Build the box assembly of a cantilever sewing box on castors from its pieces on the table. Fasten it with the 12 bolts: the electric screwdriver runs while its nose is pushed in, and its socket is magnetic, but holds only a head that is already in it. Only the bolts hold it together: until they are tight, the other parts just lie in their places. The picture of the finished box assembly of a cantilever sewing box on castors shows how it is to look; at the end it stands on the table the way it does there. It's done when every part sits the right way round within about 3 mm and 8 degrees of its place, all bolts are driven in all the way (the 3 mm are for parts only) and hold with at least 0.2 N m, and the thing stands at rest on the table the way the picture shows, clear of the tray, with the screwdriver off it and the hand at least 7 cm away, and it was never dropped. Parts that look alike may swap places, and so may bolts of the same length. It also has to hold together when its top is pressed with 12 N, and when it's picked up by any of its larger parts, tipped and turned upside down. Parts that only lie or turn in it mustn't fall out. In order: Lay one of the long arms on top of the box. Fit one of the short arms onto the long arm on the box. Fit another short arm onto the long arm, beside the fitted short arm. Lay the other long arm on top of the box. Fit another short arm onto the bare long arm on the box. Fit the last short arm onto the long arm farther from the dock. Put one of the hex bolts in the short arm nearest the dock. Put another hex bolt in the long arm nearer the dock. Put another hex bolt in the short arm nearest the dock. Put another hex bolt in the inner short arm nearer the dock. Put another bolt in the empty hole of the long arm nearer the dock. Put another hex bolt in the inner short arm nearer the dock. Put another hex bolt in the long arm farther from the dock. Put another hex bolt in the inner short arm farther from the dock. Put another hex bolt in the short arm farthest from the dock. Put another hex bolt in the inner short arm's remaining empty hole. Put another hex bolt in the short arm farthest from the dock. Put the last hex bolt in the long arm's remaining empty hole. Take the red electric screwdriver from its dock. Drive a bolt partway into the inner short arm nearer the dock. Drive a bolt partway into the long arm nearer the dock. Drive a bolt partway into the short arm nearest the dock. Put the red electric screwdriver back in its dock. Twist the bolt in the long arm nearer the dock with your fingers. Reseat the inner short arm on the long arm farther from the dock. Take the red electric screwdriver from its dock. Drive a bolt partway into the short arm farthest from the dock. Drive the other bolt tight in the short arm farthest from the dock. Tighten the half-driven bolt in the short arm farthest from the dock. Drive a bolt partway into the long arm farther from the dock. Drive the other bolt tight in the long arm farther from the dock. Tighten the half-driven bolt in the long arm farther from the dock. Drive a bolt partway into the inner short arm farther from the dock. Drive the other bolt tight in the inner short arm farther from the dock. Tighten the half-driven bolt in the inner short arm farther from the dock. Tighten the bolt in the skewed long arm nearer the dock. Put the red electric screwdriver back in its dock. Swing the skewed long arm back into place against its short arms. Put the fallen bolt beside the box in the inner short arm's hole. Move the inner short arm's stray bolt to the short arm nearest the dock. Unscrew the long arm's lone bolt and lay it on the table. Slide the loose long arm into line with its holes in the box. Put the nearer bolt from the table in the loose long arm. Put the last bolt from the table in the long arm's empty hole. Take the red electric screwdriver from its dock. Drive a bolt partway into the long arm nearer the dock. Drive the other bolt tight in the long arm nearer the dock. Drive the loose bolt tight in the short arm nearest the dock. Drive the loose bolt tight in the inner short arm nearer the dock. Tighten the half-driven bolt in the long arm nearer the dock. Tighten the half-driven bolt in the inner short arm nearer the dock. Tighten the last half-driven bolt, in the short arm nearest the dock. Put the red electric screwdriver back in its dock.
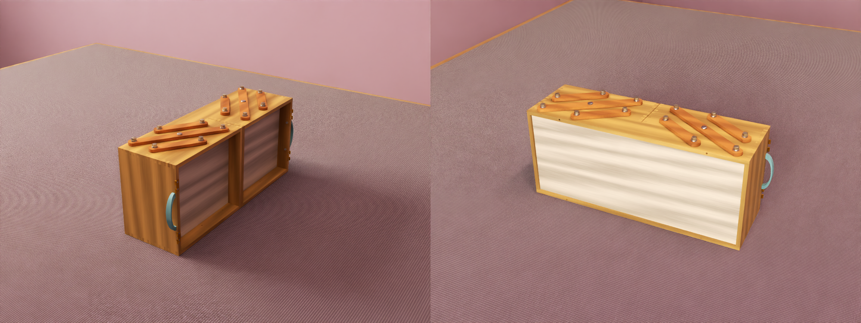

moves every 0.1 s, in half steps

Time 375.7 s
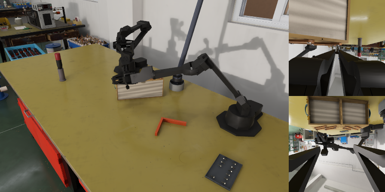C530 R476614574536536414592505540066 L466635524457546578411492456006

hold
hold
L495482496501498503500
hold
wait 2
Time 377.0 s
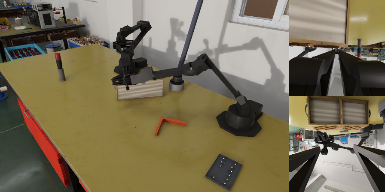C530 R476614574536536414592505540066 L466636523457546578411492456006

L498444495503498512500
hold
hold
hold
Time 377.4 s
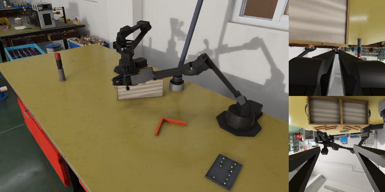C530 R476614574536536414592505540066 L467636523457546578411491456006

L495442496502500510500
hold
hold
hold
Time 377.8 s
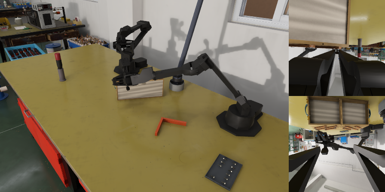C530 R476614574536536414592505540066 L467636524457546578410491456006

hold
hold
hold
hold
hold
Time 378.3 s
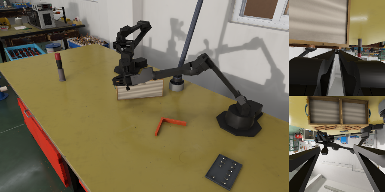C530 R476614574536536414592505540066 L467636523458546578410491456006

hold
hold
hold
hold
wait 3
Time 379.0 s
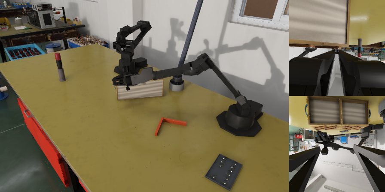C530 R476614574536536414592505540066 L467636523457546578410491456006

hold
hold
hold
L494442495
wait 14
